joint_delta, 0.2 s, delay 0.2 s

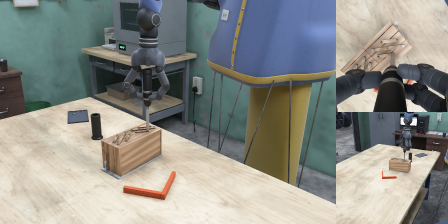R joints 107 9 -105 118 -70 6 40, 572 128 232, 6 4 -100, -93 37 -4, 16, tips 0 -24 159, 15 16 158, -15 13 159. Torso joints 715. Base. Camera 939 1100 593, -39 -85 -37, -91 41 0

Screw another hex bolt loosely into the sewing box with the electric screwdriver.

R466555506427535616396485t500512495i500489494m500491496 B500500500
